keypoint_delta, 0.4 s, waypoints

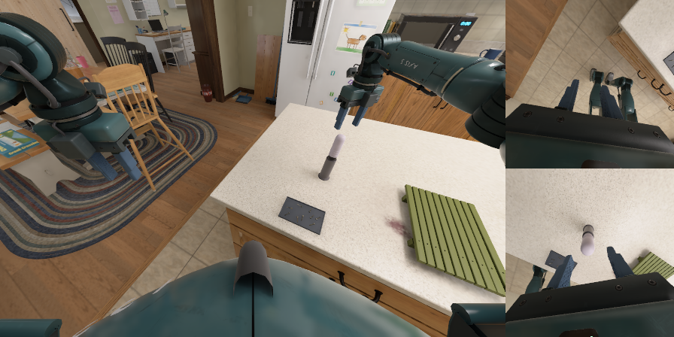R 318 294 509, 0 100 1, 96 0 30, 62. L -265 248 235, 0 100 0, 100 0 0, 40. Base. Head 0 45. Camera 552, 0 71 71, 100 0 0

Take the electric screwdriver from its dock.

R499521498504500501496500499 L500500500 B500500500 E499500
